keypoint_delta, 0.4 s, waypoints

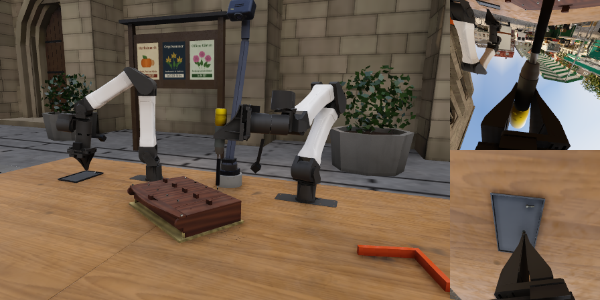R -561 326 1283, -12 99 -4, 99 12 -9, 2. L -18 136 915, -99 -5 12, -12 -5 -99, 29. Camera 368, 0 19 98, 100 -1 0

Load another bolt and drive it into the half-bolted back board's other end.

R530490436484493465475494462 L500500500500500505499500495
